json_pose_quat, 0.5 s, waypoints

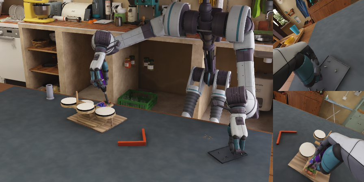R 640 -399 951, -6 21 -98, 99 -8 -8, 24, tips 21 35 153, 34 78 154, 9 82 154. L 753 330 789, 4 -2 -100, -88 -47 -3, 0, tips 24 -45 133, 27 -72 135, 8 -54 93. Base. Camera 2017 472 1547, -84 -41 -37, -44 90 0
{"right": {"position": [0.640, -0.399, 0.951], "rotation": [0.099, -0.733, -0.671, -0.047], "gripper": 0.024, "thumb": [0.021, 0.035, 0.153], "index": [0.034, 0.078, 0.154], "middle": [0.009, 0.082, 0.154]}, "left": {"position": [0.753, 0.330, 0.789], "rotation": [0.003, -0.858, 0.513, -0.022], "gripper": 0.000, "thumb": [0.024, -0.045, 0.133], "index": [0.027, -0.072, 0.135], "middle": [0.008, -0.054, 0.093]}, "base": [0.000, 0.000, 0.000]}

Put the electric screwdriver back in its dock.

{"right": {"gripper": 0.010, "thumb": [0.024, 0.061, 0.145], "index": [0.032, 0.068, 0.151], "middle": [0.008, 0.068, 0.148]}, "left": {"index": [0.027, -0.071, 0.135], "middle": [0.009, -0.055, 0.093]}}
